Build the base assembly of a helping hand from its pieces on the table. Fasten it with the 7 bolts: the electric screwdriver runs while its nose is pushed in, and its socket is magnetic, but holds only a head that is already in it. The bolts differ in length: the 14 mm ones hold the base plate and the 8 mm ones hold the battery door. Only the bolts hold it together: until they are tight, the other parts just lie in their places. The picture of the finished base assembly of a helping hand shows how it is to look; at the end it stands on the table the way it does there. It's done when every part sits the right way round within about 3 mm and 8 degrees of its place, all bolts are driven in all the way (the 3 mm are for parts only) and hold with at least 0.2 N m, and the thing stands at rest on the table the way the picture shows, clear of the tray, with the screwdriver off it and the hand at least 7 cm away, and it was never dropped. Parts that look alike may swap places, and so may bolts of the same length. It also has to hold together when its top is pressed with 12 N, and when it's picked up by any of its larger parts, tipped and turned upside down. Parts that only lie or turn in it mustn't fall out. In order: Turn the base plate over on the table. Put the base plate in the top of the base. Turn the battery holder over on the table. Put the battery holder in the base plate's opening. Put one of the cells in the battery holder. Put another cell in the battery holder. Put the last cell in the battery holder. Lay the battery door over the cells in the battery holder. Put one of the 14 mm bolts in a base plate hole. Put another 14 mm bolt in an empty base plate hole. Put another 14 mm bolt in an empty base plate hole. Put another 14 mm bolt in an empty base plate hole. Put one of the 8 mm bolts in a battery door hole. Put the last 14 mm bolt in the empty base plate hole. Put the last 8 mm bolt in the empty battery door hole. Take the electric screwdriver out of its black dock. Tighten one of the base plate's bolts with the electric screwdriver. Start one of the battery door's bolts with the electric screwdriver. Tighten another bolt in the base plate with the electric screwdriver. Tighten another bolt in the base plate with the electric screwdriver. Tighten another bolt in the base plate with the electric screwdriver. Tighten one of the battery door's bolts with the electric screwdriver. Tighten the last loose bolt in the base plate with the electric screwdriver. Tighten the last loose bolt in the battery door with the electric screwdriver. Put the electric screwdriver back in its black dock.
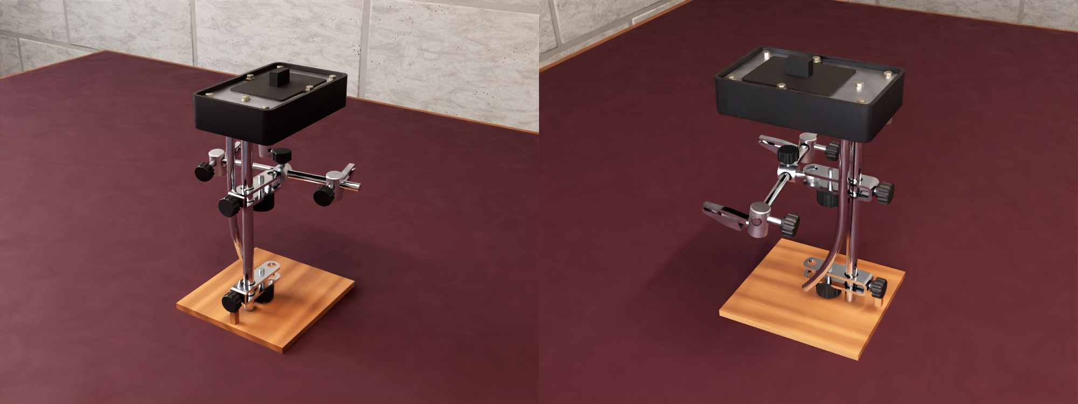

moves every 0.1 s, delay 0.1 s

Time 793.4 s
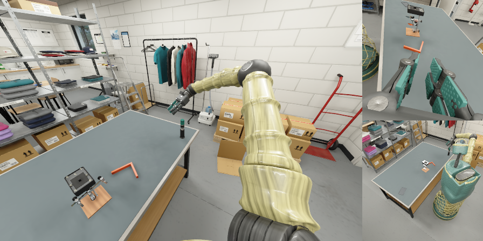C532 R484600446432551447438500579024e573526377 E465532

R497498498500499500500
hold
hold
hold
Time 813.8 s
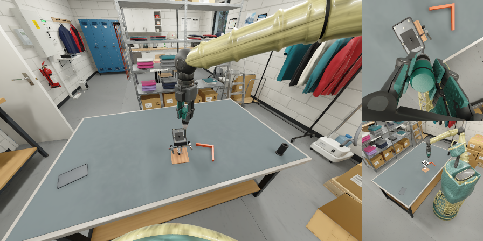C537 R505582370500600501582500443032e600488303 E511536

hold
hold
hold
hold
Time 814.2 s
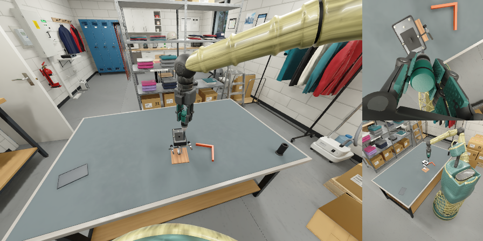C537 R505584370500600501582501443032e599489305 E511536

hold
R500499500
hold
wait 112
R501502502
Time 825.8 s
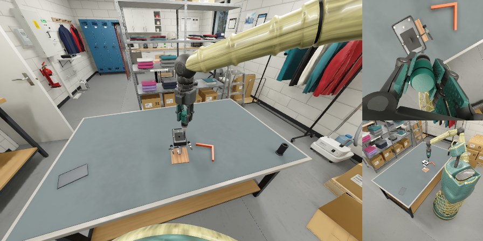C537 R505585370500600501582501443032e599489305 E511536

R502505505
R501506504
R500505502
R500502500
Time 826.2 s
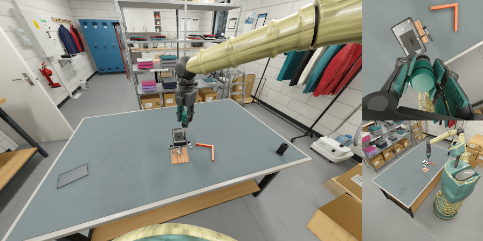C537 R506587371500600500582501443032e599490306 E511536

hold
hold
hold
R500501500
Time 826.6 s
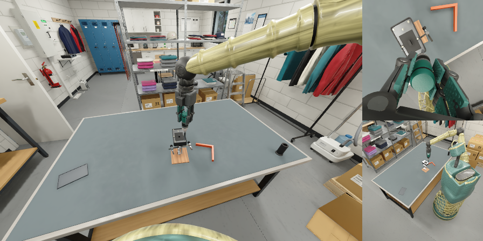C537 R506587371500600500582500443032e599490306 E511536

R501501500
hold
hold
R500502500
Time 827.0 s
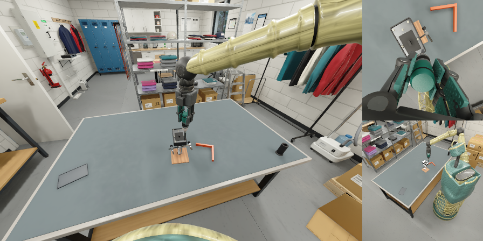C537 R506587371500600501582500443032e599490306 E511536

hold
R500503500
hold
R500503500
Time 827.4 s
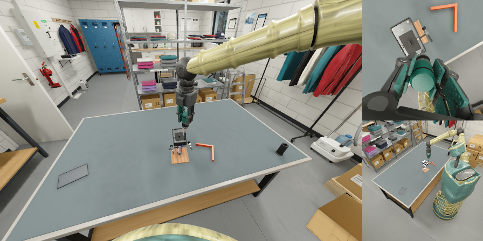C537 R506587371500600501582501443032e599490306 E511536

R499504500
hold
hold
hold
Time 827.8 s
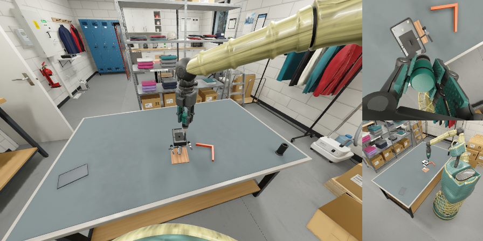C537 R506588372500600501582500443032e599491306 E511536

hold
Re468468479
hold
R498499499501500499500
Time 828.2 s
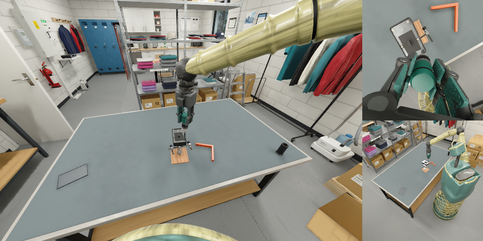C536 R506588372499600500582501442032e592483301 E511536

hold
hold
hold
hold
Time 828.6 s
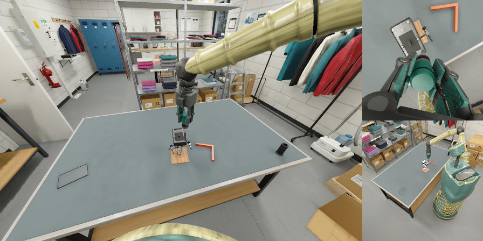C537 R506588372499600500582501443032e591483301 E511536

hold
hold
hold
R500502500
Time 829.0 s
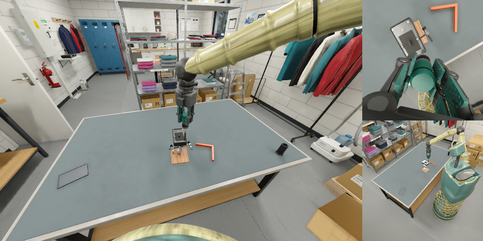C537 R506588372500600501582500443032e591482301 E511536

hold
hold
hold
hold
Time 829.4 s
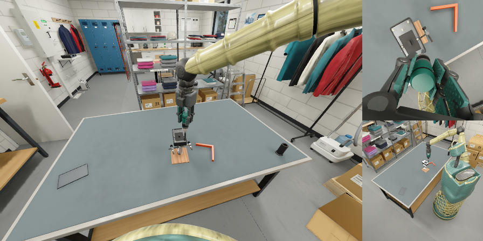C537 R506588372500600501582500443032e591482301 E511536

hold
hold
hold
hold
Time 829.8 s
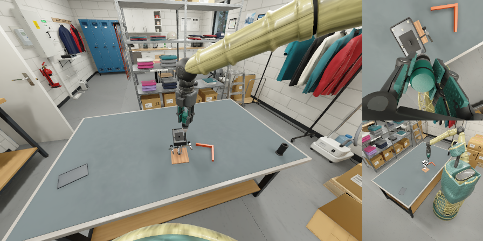C537 R506588372500600501582501443032e591482301 E511536

R500503500
hold
R500503500
R500503500
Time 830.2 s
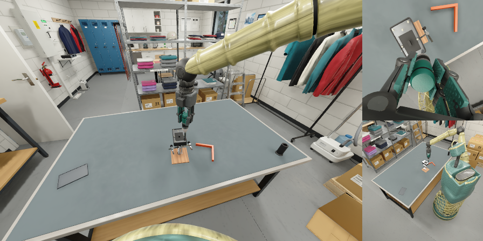C537 R506588372500600501582501443032e591482301 E511536

R500504500
hold
hold
hold
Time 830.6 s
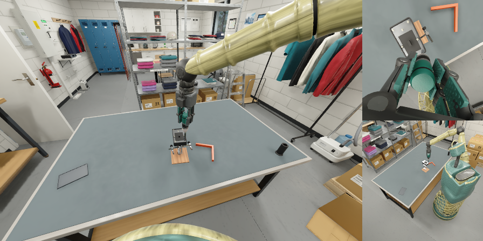C537 R506588372500600501582501443032e591483301 E511536

hold
R500504500
hold
hold
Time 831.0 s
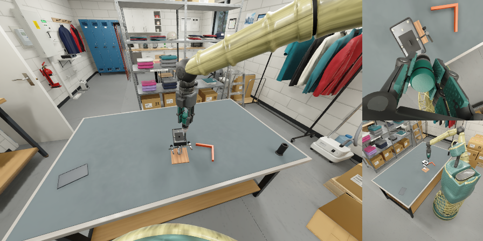C537 R506589372500600501582501443032e591483301 E511536

hold
hold
hold
R500504500
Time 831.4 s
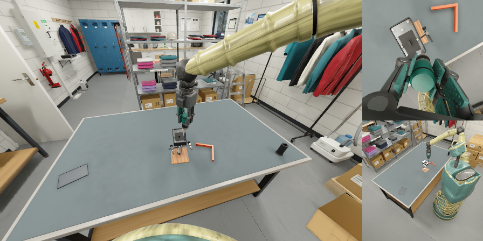C537 R506589372500600501582501443032e591483301 E511536

hold
hold
hold
hold
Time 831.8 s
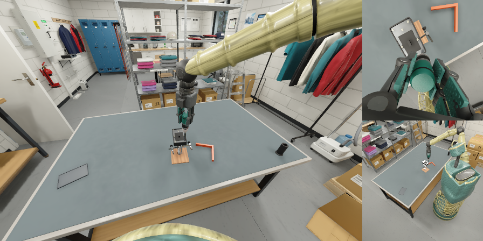C537 R506589372500600501582501443032e591483301 E511536

R500504500
hold
hold
hold
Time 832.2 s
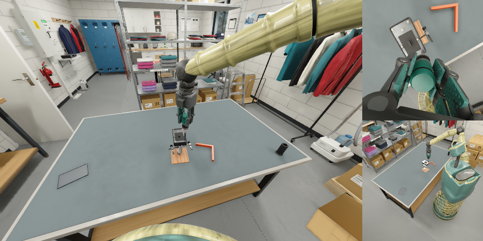C537 R506589372500600501582501443032e591483301 E511536

hold
hold
R500504500
hold
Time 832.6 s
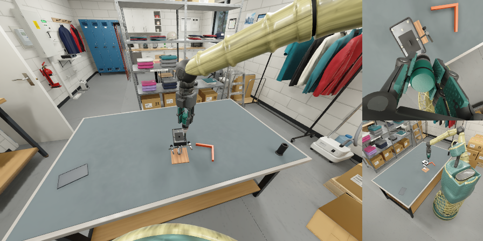C537 R506589372500600501582501443032e591483301 E511536

hold
hold
hold
hold
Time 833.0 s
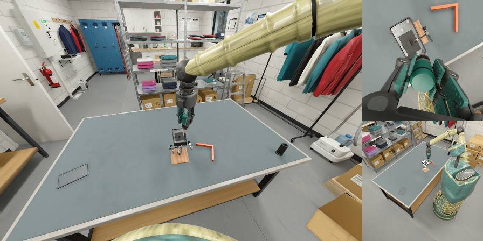C537 R506589372500600501582501443032e591483301 E511536

R500504500
hold
hold
hold
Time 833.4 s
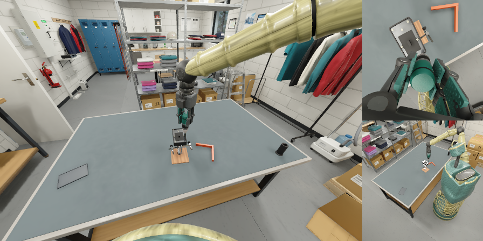C537 R506590372500600501582501443032e591483301 E511536

hold
hold
R500504500
hold
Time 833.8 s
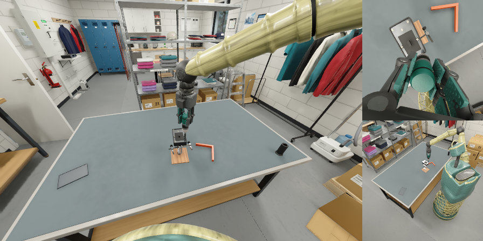C537 R506590372500600501582501443032e591483301 E511536

hold
hold
hold
hold
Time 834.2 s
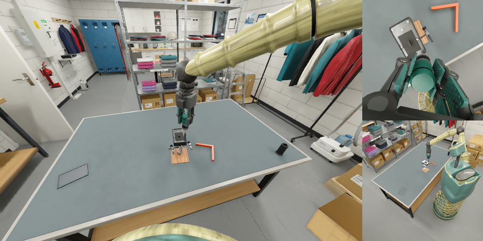C537 R506590372500600501582501443032e591483301 E511536

hold
hold
hold
Re462474481
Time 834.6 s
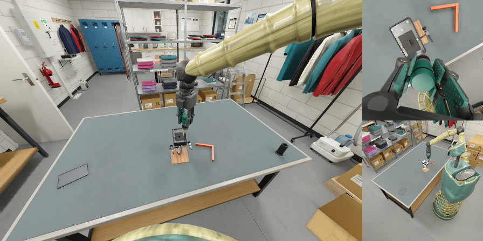C537 R506590372500600501582501443032e591483301 E511536

hold
R498503499
hold
hold
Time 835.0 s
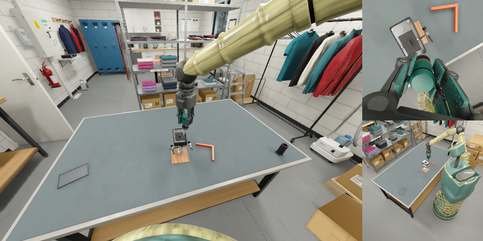C536 R506590372501600502582500443032e582476296 E511536

hold
hold
R499504500
hold
